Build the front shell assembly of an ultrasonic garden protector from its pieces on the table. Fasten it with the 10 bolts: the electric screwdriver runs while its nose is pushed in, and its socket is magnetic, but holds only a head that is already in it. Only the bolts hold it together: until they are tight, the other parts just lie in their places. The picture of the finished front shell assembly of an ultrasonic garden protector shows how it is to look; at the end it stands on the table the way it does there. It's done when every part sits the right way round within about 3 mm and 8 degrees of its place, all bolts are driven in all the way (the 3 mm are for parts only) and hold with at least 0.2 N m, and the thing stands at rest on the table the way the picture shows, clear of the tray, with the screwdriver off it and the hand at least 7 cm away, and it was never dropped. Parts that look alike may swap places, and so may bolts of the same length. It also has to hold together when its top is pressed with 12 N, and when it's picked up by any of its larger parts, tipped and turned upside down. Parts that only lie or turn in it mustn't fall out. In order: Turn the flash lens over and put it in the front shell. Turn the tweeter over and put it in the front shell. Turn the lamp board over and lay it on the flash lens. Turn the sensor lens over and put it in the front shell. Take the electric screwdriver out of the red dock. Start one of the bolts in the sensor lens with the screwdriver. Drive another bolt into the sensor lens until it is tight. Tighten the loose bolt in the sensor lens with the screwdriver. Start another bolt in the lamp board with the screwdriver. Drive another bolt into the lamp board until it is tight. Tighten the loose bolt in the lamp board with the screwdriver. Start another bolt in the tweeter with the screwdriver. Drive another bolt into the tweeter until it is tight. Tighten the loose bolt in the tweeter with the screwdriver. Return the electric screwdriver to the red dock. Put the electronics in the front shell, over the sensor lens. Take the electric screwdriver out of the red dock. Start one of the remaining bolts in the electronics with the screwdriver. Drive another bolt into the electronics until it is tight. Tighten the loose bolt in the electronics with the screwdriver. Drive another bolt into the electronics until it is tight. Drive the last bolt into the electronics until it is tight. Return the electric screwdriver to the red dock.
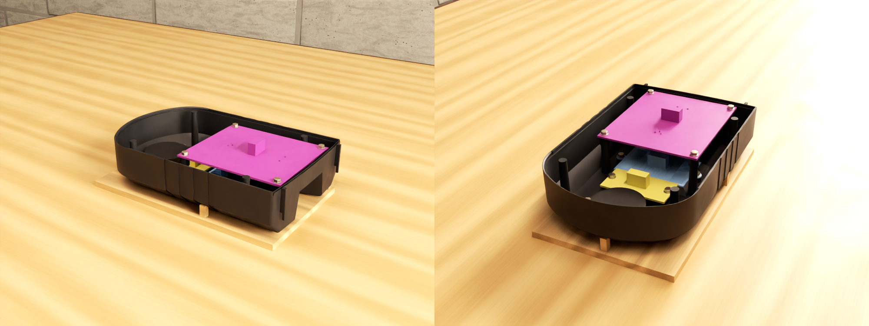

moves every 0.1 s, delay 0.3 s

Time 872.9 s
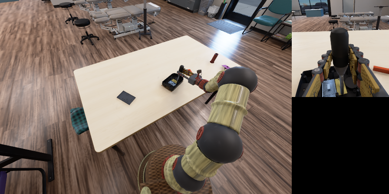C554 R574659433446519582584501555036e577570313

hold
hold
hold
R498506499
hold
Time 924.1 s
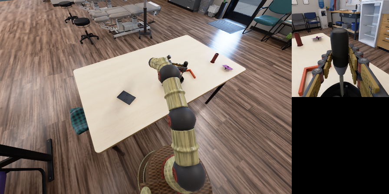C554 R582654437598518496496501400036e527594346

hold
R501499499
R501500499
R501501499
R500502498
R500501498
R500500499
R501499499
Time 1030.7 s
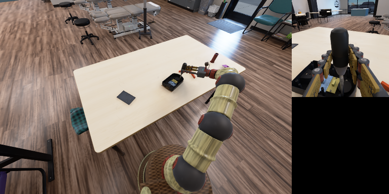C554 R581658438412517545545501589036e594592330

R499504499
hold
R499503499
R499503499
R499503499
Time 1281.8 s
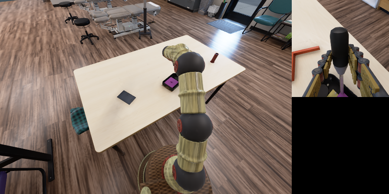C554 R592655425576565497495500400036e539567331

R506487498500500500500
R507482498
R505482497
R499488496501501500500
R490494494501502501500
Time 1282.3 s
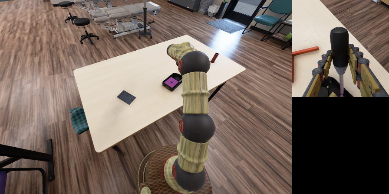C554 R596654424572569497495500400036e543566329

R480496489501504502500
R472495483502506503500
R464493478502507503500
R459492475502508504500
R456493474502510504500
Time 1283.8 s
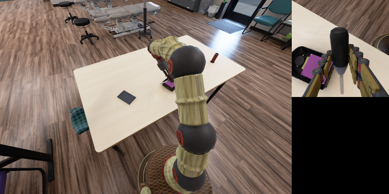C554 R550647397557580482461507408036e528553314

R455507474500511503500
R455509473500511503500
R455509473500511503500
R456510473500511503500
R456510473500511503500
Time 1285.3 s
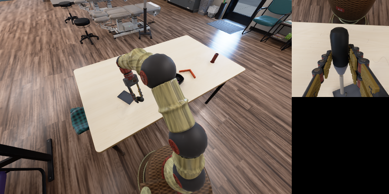C554 R482665359532585458418502442036e507556309

R500500499500501501500
hold
hold
hold
hold
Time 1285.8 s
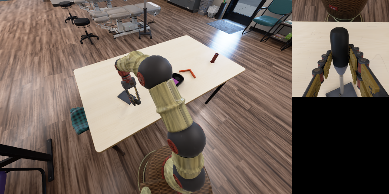C554 R478668357529585456416501446036e505557310

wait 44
R501498499
R500499499
R499501499
R499502500500501500500
R499503500
R499503500
R499503500
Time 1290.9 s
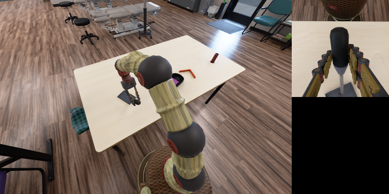C554 R478669357529585456416501446036e505558310

R500502500
R500502500
R501502500
R501501500
R501501499
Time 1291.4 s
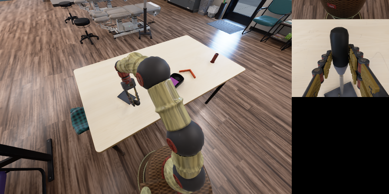C554 R477672357529585456416501446036e504559311

R501497499
hold
hold
R501498499
hold
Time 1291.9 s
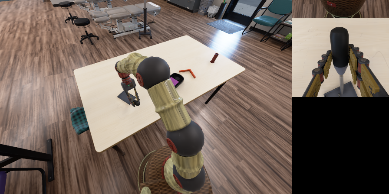C554 R477673358529585456416501446036e503559311

hold
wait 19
R501496499
R501493499
R503492500
R505492502
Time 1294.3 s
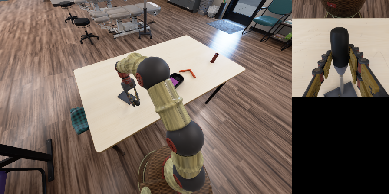C554 R477673358529585456416501446036e503560311

R506495503500501500500
R505498503
R503501503
R501500503
R499500503
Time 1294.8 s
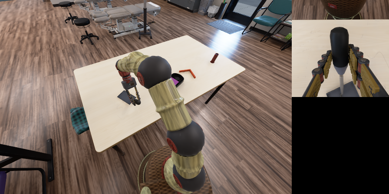C554 R478671359528585455415501447036e504559311

R499499503
R499500502
R499501502
R498501504500497500500
R497500507500493500500
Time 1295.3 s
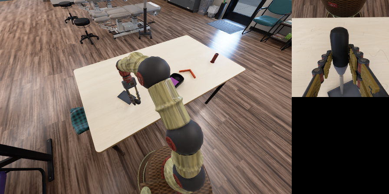C554 R478672360529585455415501447036e504560313

R494499510500490500500
R492499511499488500500
R492499512499487499500
R492498512500486499500
R492499512500486499500
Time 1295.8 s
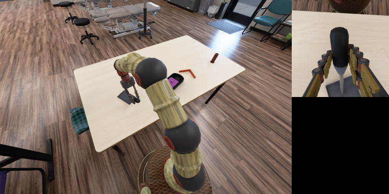C554 R476673364532585459421501439036e502562314

R491499511499486500500
R492499511499487500500
R492499511499488499500
R491499510500488499500
R491499510500488499500
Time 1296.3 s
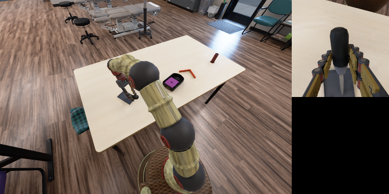C554 R472673370540585467436501423036e496566316

R490499509500488499500
R489499510499488499500
R490499509499489499500
R493499507500491499500
R496499503500494499500
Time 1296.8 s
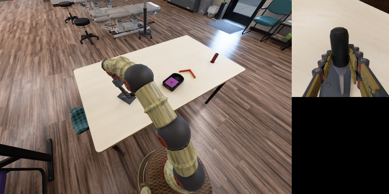C554 R466673377547585477455501411036e491570316

hold
hold
hold
hold
hold
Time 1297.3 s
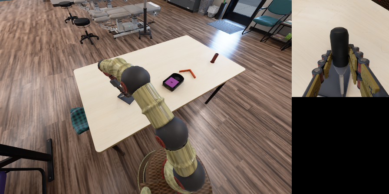C554 R463673380549586483466501406036e488572316

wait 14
R500498500499498498500
R498498501499497498500
R496498501500496499500
R496498502500496499500
R497497502500497499500
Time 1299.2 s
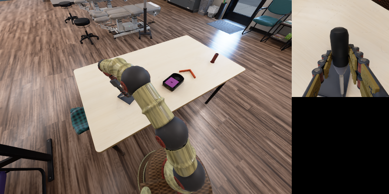C554 R463673380549586483466500406036e488572316

R497496502
R498496501
R499496500
R502497499500499502500
R505500498501499504500
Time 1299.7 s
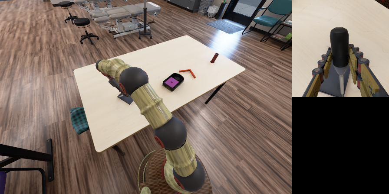C554 R461673381550585485471501404036e486573316

R507502497502500506500
R507503497502500507500
R506503498502500507500
R506504499502500507500
R506504498502500507500
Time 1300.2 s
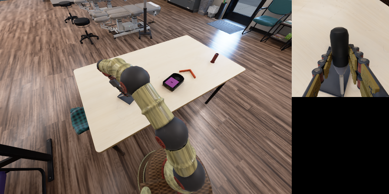C554 R462674381547587487471501404036e489570314

R507504498502500508500
R508504498502500507500
R508504498502500507500
R506504498502500507500
R506504498502500507500
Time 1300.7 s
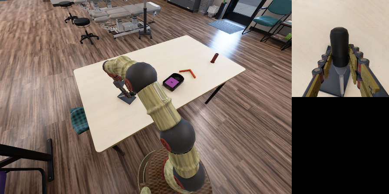C554 R464677380536593490471501404036e495564312

R507504498502500507500
R507504498502500507500
R507504498502500507500
R507504498502500507500
R506504498502500506500
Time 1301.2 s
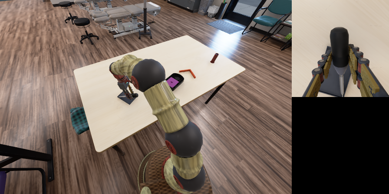C554 R467681380524597493471500404036e501560309

R503502499501500504500
R502502499
R501501500500500501500
R501500499
hold
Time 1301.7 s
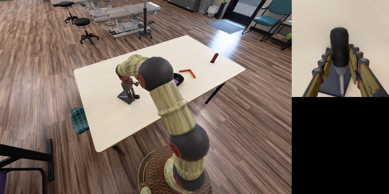C554 R469684379514599496471500404036e505557307

hold
hold
hold
hold
hold
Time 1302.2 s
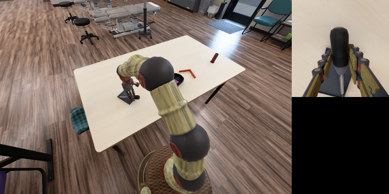C554 R469685379512599496471500404036e505557307

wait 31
R500498499
R499498499
R498498498
R498499498
R498499498
R498499499
R498499500
R497499501
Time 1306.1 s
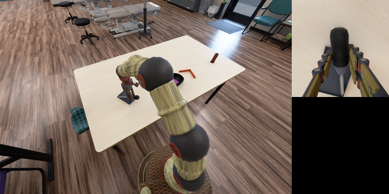C554 R468685379512599496471500404036e505557307

R497499500
R497499500
R496500500
hold
hold
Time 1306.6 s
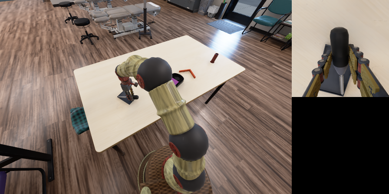C554 R466686380512599496471500404036e504558308

hold
R502497499
R505495499
R506489498
R506483498
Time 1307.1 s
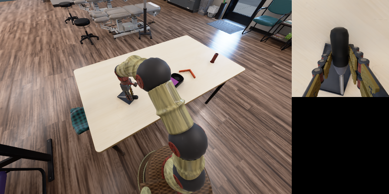C554 R465686380513599496471500404036e503558308

R505480498
R504483498
R502490499
hold
hold
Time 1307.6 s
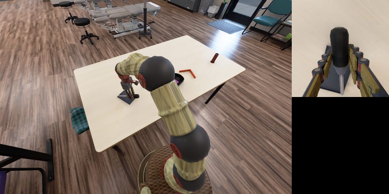C554 R468681379513599496471500404036e506556306

hold
hold
hold
hold
hold
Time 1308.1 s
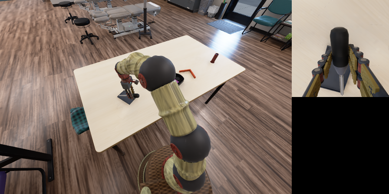C554 R468680379513599496471500404036e506555306

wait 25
R503495501500499499500
R506493503501499498500
R512488507501498496500
R520483512502497493500
R527478518502495490500
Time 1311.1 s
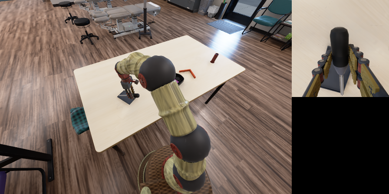C554 R469679380514599496472500404036e506555306

R533474522502494487500
R537472525502494485500
R539470526503493484500
R541471526503493483500
R541471527502493482500
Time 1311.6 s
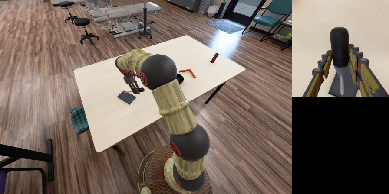C554 R481670388530596500480506402036e507555307

R541472528501494482500
R541475529501493482500
R543478528501493482500
R544479528501494482500
R545480528501494481500
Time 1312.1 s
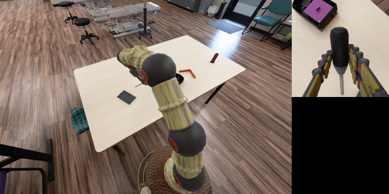C554 R501657402555583507494513401036e508557311

R546483530500494480500
R548486531499494479500
R548488532499494479500
R548489532499495479500
R547491531499495479500
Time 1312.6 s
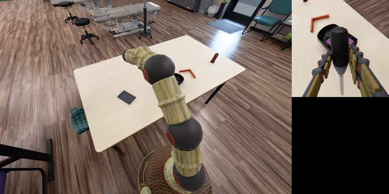C554 R524648417577562514508512401036e509562318

R545493530499496479500
R541495527499496481500
R533496522499497485500
R523497515499498489500
R513497507499498493500
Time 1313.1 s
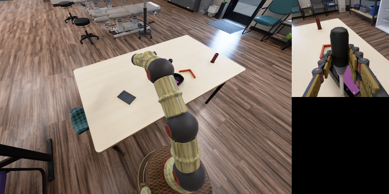C554 R547644433593532519519504402036e512573329

hold
R502497499
hold
hold
hold
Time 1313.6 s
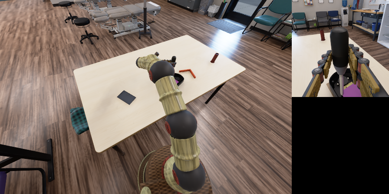C554 R555643439596519522522500402036e515580335

hold
hold
hold
hold
hold
hold
R501498499
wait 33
R503499499
R506500500
R510502501
R512503501
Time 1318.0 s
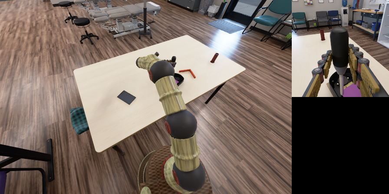C554 R555643439596519522522500402036e515580335

R511505501
R508505501501500499500
R505503500
R502501499
hold
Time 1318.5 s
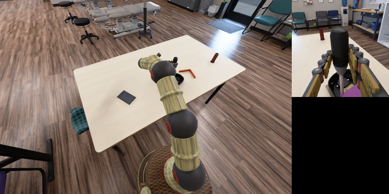C554 R559646440596519521522500402036e516581336

hold
R501498499
hold
hold
hold
hold
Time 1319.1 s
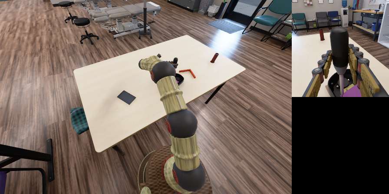C554 R560647440596518521522500402036e517582337

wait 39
R501498499
R501499499
hold
R501499499
R501499499
hold
R501499499
R501499499
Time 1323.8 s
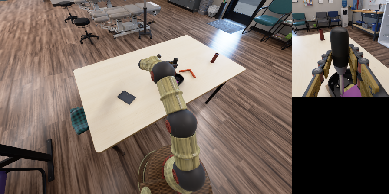C554 R560648440596518521522500402036e517582337

R501500499
R501500499
R501500499
hold
R501499499
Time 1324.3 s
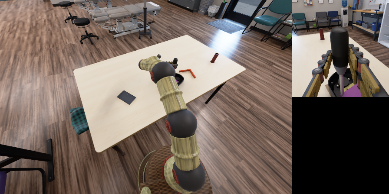C554 R560648440596518521522500402036e516583337

R501499499
R501500499
hold
R501499499
R501499499500500501500
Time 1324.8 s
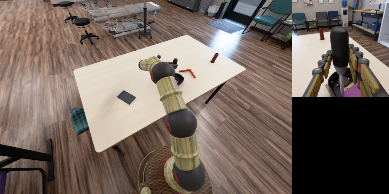C554 R560649440596518521522500402036e516583337

R501500499
R501498499500500500500
hold
hold
hold
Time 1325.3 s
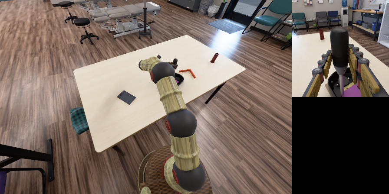C554 R560650440596518521522500402036e516584338

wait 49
R501498499500500501500
R501500499
R501501498
R500503498
R501504499
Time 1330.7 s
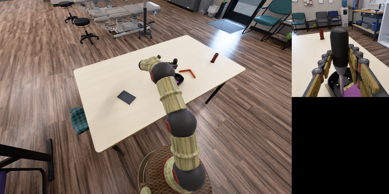C554 R560650440596518521522500402036e516584338

hold
R501502499
hold
hold
hold
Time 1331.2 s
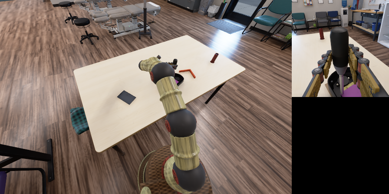C554 R560650441596518521522500402036e516584338

hold
hold
hold
hold
hold
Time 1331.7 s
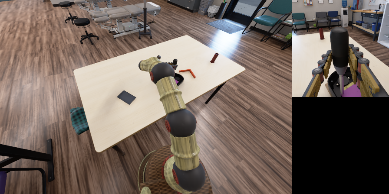C554 R560650441596518521522500402036e516585338

hold
hold
hold
hold
hold
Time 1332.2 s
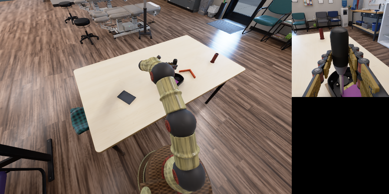C554 R560650441596518521522500402036e516585338

hold
hold
hold
hold
hold
